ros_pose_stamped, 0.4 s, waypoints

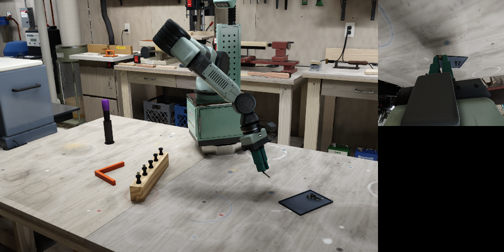R 455 16 98, 28 21 -94, -61 79 0, 11. Camera 1541 -449 627, -93 19 -31, 21 98 -3
pose: {position: {x: 0.4546, y: 0.0162, z: 0.0980}, orientation: {x: -0.317, y: 0.932, z: 0.056, w: 0.167}}
gripper: {position: 0.0106}

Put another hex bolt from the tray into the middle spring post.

pose: {position: {x: 0.3782, y: -0.0714, z: 0.1192}, orientation: {x: -0.428, y: 0.903, z: -0.007, w: -0.021}}
gripper: {position: 0.0000}
